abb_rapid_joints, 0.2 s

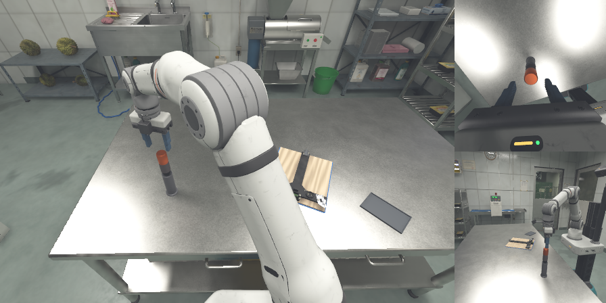R joints -38 34 77 0 69 54, 543 382 254, 0 0 -100, -27 -96 0, 60. Torso joints 455. Base. Head 0 43. Camera 6 151 731, 73 1 -69, 1 -100 0
MoveAbsJ [-38.3,34.2,76.7,0.1,69.1,53.8], vmax, fine, tool0;
g_MoveTo 60.4;
Set_torso [455.0];
Set_base [0.0,0.0,0.0];
Set_head [0.5,43.3];

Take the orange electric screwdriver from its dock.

MoveAbsJ [-38.3,34.5,77.9,0.1,67.6,53.7], vmax, fine, tool0;
g_MoveTo 50.4;
Set_base [-0.1,0.0,0.0];
